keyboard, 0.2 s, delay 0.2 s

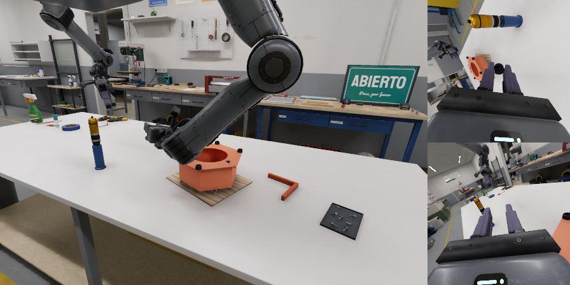R -217 216 762, -56 -2 83, 81 21 55, 32. L -522 194 1088, 41 69 -59, -20 70 68, 22. Base. Camera 1221, 1 33 94, 100 -2 0

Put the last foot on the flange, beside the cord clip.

L> d19 r7 w10 k1 e3 l5 x8
